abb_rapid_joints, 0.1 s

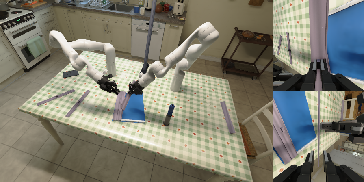R joints -47 69 -86 112 32 35 141, 459 -100 966, 1 81 -59, 0 59 81, 20. L joints -10 35 -51 114 -7 24 155, 401 -3 933, 0 -56 -83, -1 83 -56, 7. Camera 1116 223 1705, -68 -18 -71, -29 96 4
T_ROB_R: MoveAbsJ [-47.2,68.8,-86.2,112.2,31.8,35.1,141.3], vmax, fine, tool0;
T_ROB_R: g_MoveTo 20.0;
T_ROB_L: MoveAbsJ [-10.2,34.7,-50.6,113.8,-6.7,24.2,154.6], vmax, fine, tool0;
T_ROB_L: g_MoveTo 6.7;

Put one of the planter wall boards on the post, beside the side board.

T_ROB_R: MoveAbsJ [-48.7,67.5,-86.0,110.7,31.8,39.4,141.9], vmax, fine, tool0;
T_ROB_L: MoveAbsJ [1.0,32.3,-41.2,109.9,-4.1,28.7,145.9], vmax, fine, tool0;
T_ROB_L: g_MoveTo 0.0;
